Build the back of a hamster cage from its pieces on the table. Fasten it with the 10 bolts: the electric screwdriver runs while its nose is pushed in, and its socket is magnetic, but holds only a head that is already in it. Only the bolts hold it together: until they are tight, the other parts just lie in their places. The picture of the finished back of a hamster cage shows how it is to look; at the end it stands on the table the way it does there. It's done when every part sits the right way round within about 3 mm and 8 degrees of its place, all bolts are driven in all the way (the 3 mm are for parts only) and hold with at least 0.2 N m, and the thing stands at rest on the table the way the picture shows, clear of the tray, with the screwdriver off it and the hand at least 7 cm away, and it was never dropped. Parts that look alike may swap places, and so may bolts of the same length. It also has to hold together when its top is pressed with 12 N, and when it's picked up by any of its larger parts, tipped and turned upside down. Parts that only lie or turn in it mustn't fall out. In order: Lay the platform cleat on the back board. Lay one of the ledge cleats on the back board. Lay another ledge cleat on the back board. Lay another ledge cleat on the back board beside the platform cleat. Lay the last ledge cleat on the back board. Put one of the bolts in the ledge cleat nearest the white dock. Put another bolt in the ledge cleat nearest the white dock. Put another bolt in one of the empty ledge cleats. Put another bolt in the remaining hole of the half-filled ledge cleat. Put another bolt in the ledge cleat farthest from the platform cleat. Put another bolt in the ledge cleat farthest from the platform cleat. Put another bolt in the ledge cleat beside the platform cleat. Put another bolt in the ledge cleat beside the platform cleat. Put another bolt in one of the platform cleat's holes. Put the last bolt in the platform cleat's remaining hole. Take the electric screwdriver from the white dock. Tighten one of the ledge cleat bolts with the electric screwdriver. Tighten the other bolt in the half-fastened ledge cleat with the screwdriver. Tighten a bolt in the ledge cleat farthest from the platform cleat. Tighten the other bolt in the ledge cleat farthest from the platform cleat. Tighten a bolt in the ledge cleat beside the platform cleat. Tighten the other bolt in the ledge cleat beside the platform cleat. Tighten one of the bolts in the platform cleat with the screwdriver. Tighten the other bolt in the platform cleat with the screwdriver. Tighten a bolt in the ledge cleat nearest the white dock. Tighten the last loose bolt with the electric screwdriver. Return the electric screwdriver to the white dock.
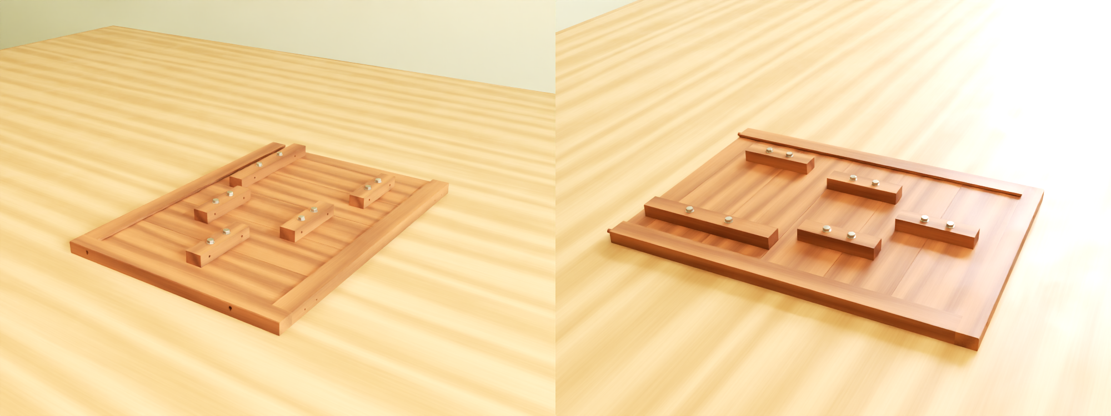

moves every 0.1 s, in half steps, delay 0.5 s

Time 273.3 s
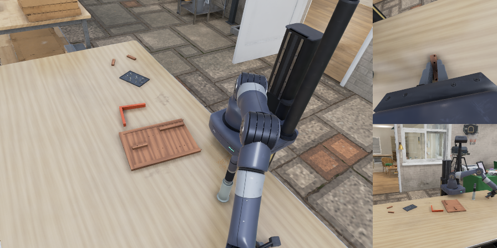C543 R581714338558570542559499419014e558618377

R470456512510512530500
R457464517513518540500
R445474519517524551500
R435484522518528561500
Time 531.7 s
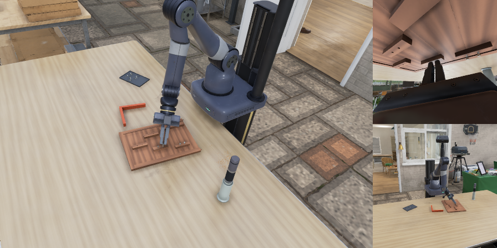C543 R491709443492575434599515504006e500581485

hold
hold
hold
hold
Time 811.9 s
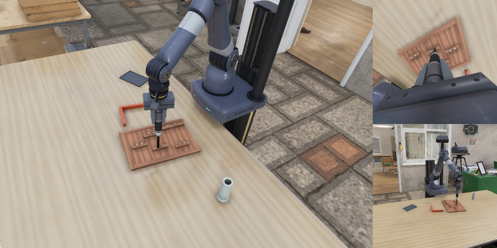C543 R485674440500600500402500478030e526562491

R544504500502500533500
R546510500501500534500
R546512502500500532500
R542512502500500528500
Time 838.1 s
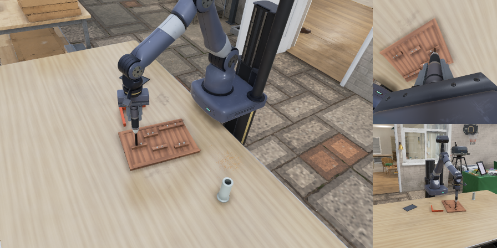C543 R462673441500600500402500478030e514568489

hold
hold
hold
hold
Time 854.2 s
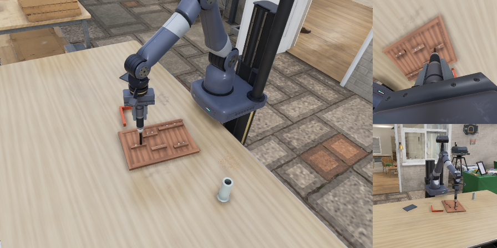C543 R467674443500600500402500478030e517566490

hold
R502508502
hold
hold
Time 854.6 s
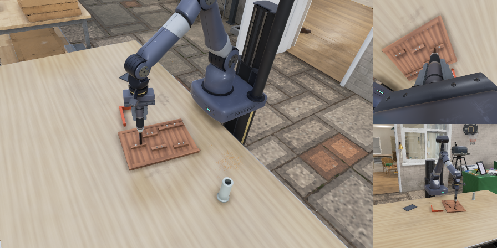C543 R467674443500600500403500478030e517566490

hold
hold
hold
hold
hold
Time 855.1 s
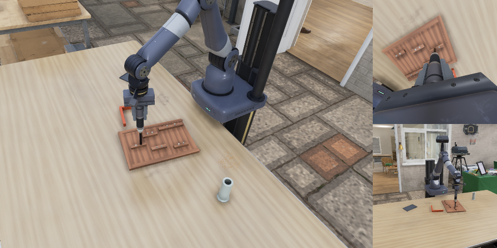C543 R467674443500600500402500478030e517566490

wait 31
R502506502
R503500506494500501500
R504496515488500502500
R506498527479500503500
R509502538473500504500
R510504544467500508500
R512508546467500508500
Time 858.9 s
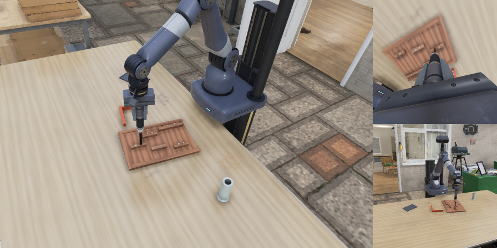C543 R467674443500600500402500478030e517566490

R510510546469500506500
R508510543473500506500
R507508535479500505500
R507502525487500504500
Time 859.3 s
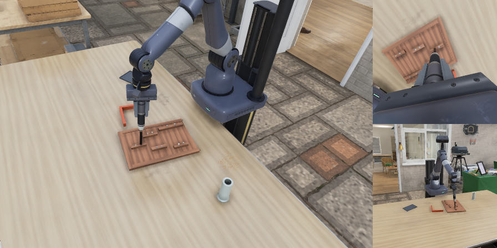C543 R468674448497599485403494479030e521562498

R504494515
R503486504500500500500
R501478496508500497500
R499472490517500496500
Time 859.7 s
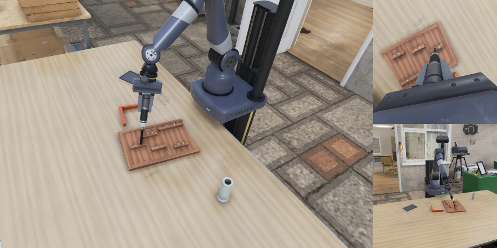C543 R470676458491591461403483482030e523558508

R500470486523500493500
R502474486529500492500
R502480488533500492500
R503486492531500492500
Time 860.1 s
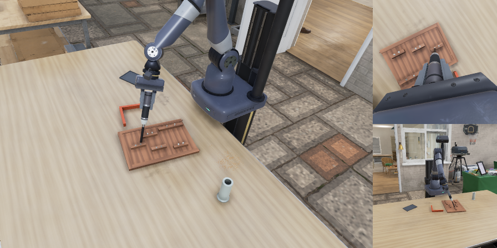C543 R471675461489589456403480483030e525557510

R505492495529500494500
R507498495525500495500
R504498497517500496500
R502498500510500497500
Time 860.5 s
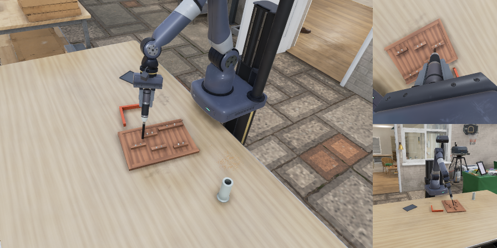C543 R471670458494596472403488480030e527557508

R502498500504500499500
R502498500
hold
hold
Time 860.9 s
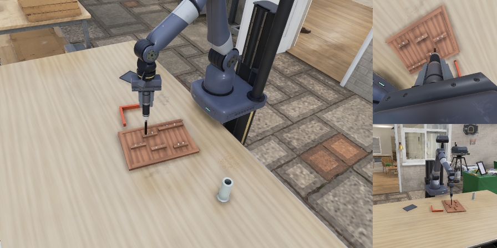C543 R472668457499600494402498478030e525559502

hold
hold
hold
hold
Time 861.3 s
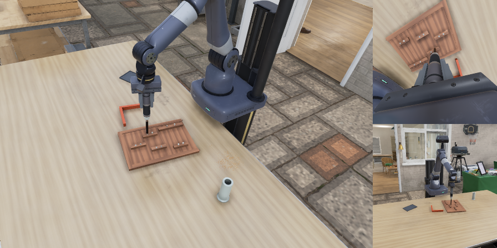C543 R472668456500600499402500478030e524560500

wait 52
R501498504
R501502508
R501504510
R501504510
R501504510
R501504508
R499504504
R500504502
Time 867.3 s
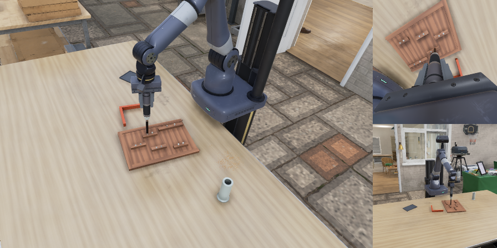C543 R472669457500600499402500478030e524559501

R500506502
R502508502
R502510502
R502510502
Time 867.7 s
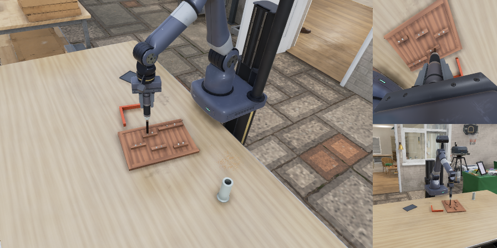C543 R472671459500600499402500478030e524560501

R502510502
hold
R502508502
hold
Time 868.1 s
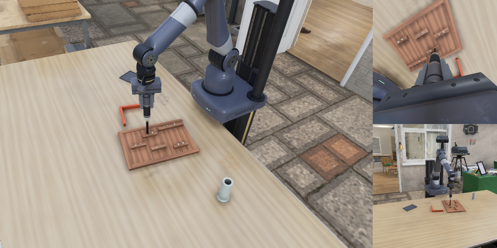C543 R472672459500600499402500478030e523560500

R502508502
hold
hold
hold
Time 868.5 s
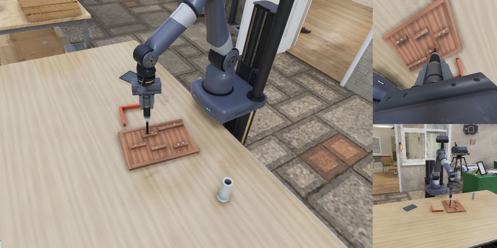C543 R472672459500600499402500478030e523560500

R500508502
hold
hold
hold
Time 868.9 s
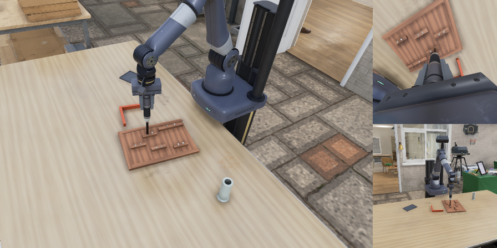C543 R472673459500600499402500478030e523560500

hold
R502508502
hold
hold
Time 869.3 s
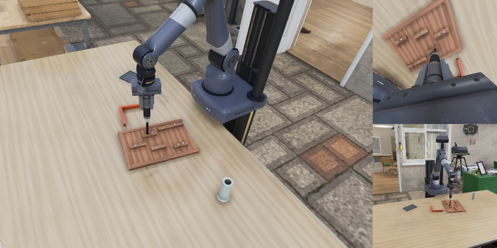C543 R472673459500600499402500478030e523560500

hold
hold
hold
hold
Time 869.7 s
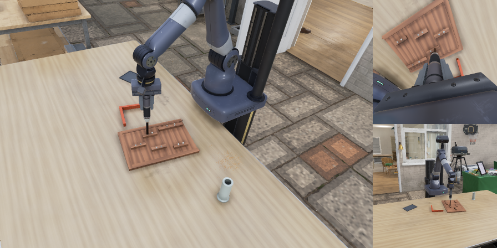C543 R472673459500600499402500478030e523560500

R502508502
hold
hold
hold
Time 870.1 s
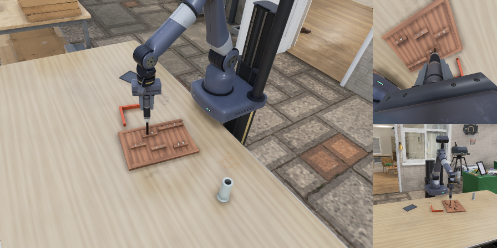C543 R472673459500600499402500478030e523560500

hold
hold
R500508502
hold
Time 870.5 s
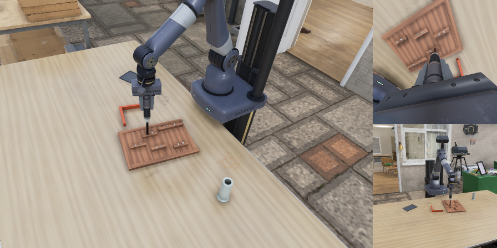C543 R472673459500600499402500478030e522560500

hold
hold
R502508502
hold
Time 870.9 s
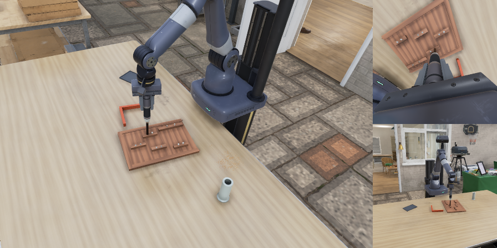C543 R472674459500600499402500478030e522560500

hold
hold
hold
hold
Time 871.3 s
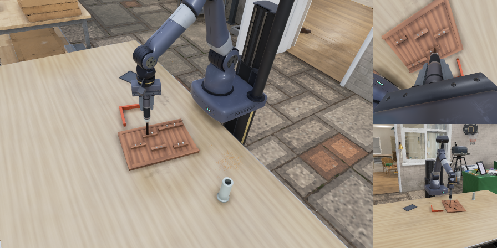C543 R472674459500600499402500478030e522561500

R502508502
hold
hold
hold
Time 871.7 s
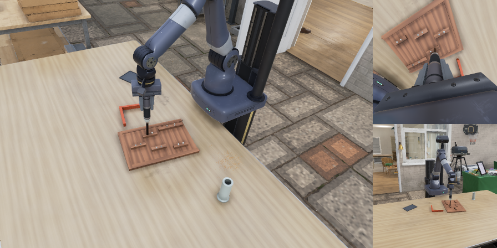C543 R472674459500600499402500478030e522561500

hold
R500508502
hold
hold
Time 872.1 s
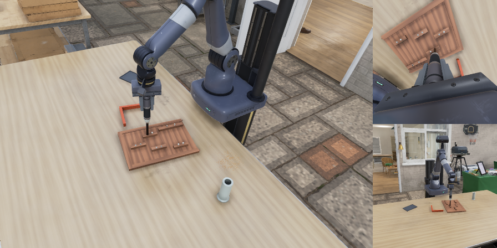C543 R472674459500600499402500478030e522561499

hold
hold
hold
hold
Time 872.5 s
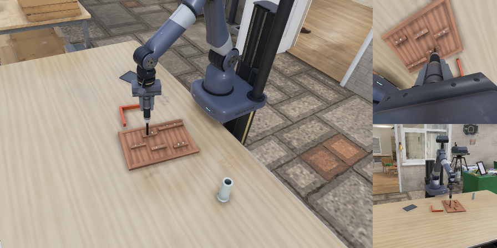C543 R472674459500600499402500478030e522561499

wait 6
R504504503500500502500
R510500501501500506500
R520498501502500514500
R532498500501500522500
R540502501502500529500
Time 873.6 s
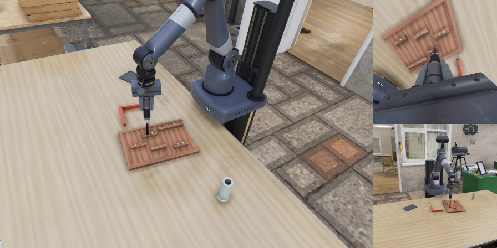C543 R472674459500600499402500478030e522561499

R546508500502500533500
R548510500502500533500
R546512500502500531500
R540512499501500524500
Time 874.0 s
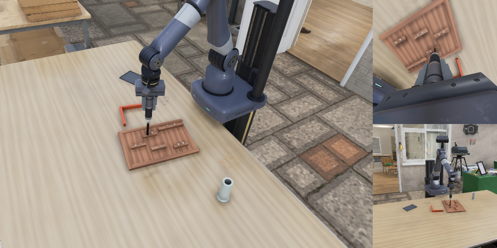C543 R475674458492600500403493478030e525559500

R530510500500500518500
R520504501500500512500
R510494501
R500484502501500496500
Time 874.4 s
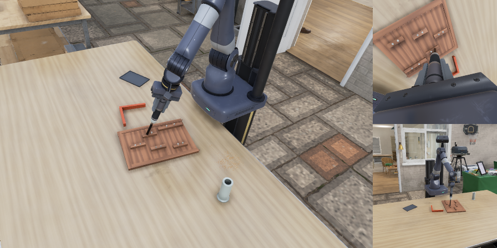C543 R485675458466594501408467478030e536556502

R492474503500500488500
R483470504499500480500
R471470504498502471500
R464474501498500467500
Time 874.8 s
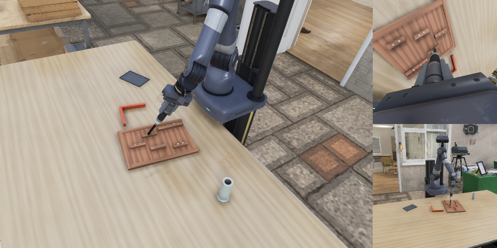C543 R491677458454589502413456478030e541555500

R462480501499500466500
R466488501498500467500
R469494502500498472500
R475498503499498478500
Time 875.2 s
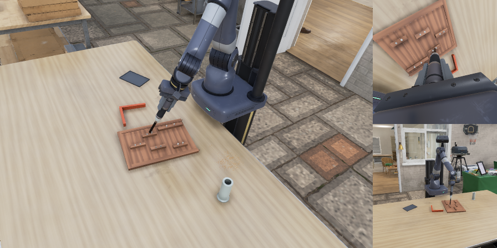C543 R488672458465594501408466478030e541554504

R482498502500500486500
R490498501499500492500
hold
hold
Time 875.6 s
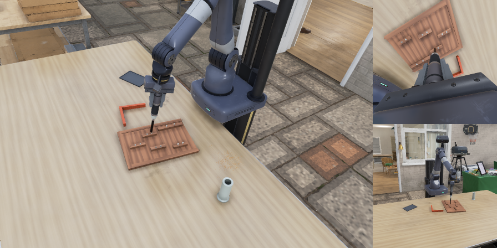C543 R480668458490600500403491479030e534556504

hold
hold
hold
hold
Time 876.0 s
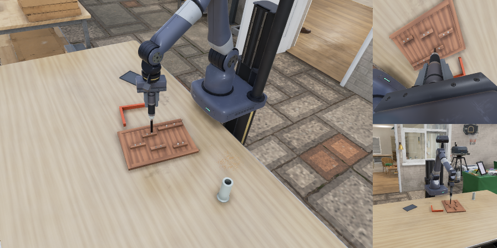C543 R477669458501600500402500478030e527558502

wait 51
R499498504
R499500508
R500502512
R500502512
R498502512
R499504508
R499504504
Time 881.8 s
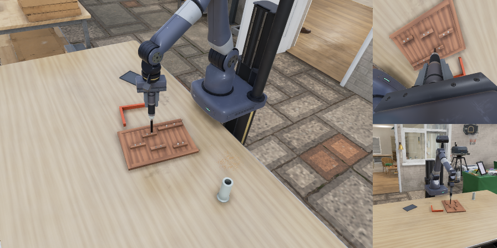C543 R477669459500600500402500478030e527558502

R502506502
R502506502
R502508502
R500508502
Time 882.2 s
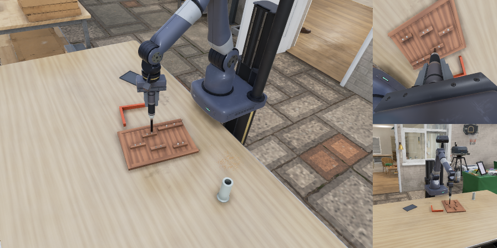C543 R477670461500600499402500478030e527558503

R500508502
R500508502
R502508502
R502508502
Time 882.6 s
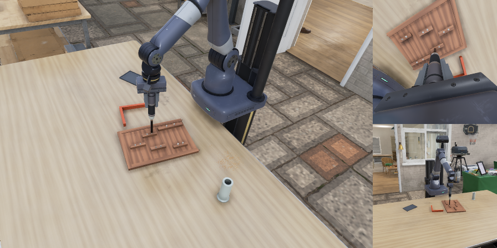C543 R477672461500600499402500478030e527558502

R502508502
R500508502
hold
hold
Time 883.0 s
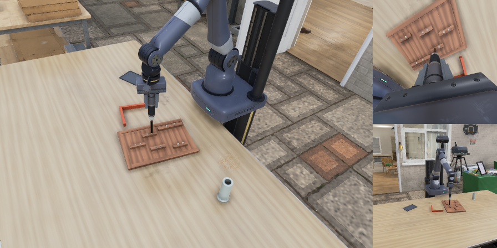C543 R477672461500600499402500478030e526559502

R502508502
hold
hold
hold
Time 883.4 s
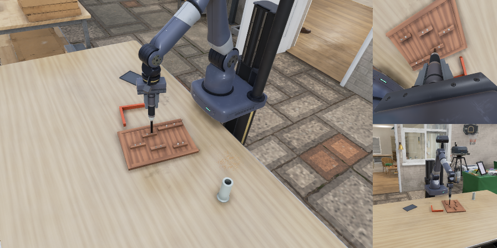C543 R477673461500600499402500478030e526559502

hold
hold
R500508502
hold
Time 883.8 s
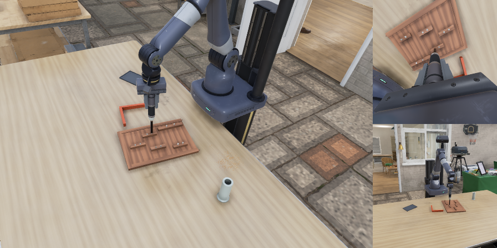C543 R477673461500600499402500478030e526559502

hold
hold
hold
R502508502
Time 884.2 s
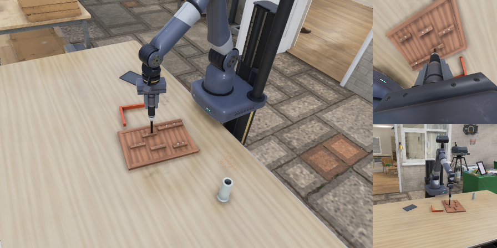C543 R477673461500600499402500478030e526559502

hold
hold
hold
hold
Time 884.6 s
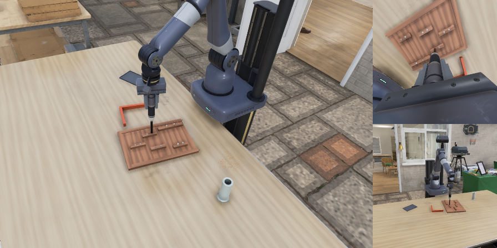C543 R477673461501600499402500478030e525559502

hold
R500508502
hold
hold
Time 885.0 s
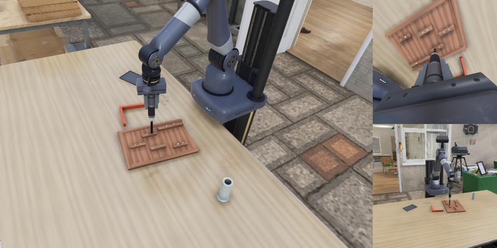C543 R477673461500600499402500478030e525559501

hold
hold
R502508502
hold
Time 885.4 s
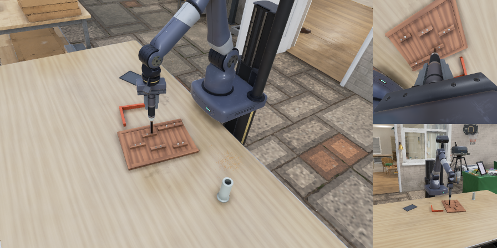C543 R477674461500600499402500478030e525559501

hold
hold
hold
hold
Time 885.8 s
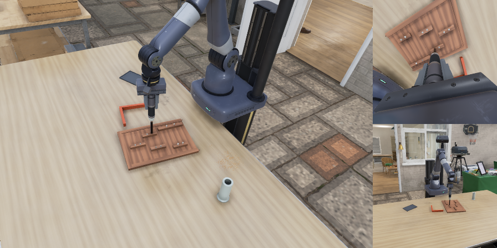C543 R477674461501600499402500478030e525559501

R500508502
hold
hold
hold
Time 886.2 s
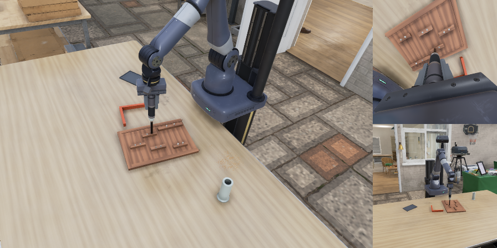C543 R477674461500600499402500478030e525559501

hold
hold
R502508502
hold
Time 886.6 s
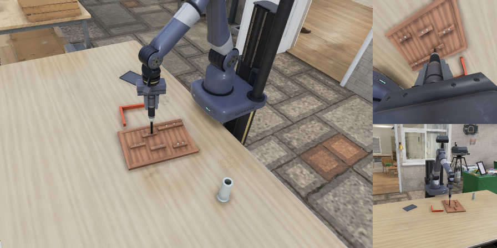C543 R477674461501600499402500478030e525559501

hold
hold
hold
hold
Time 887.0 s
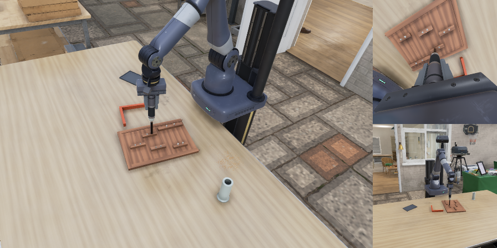C543 R477674461500600499403500477030e525559501

hold
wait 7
R504504501501500504500
R512498502501500508500
R522496503500500516500
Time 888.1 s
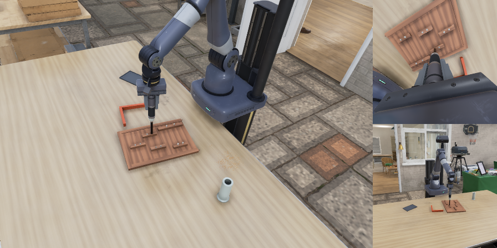C543 R477674461500600499402500478030e525559501

R534500504499500524500
R542504506498500530500
R548508504499500534500
R548510504499500534500
R544512504498500530500
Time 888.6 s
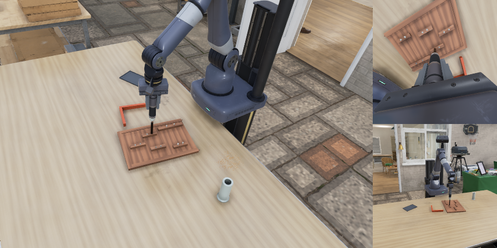C543 R478673461496600500403496478030e527558502

R538510503497500522500
R528508502500502516500
R516500502499500510500
R508492503
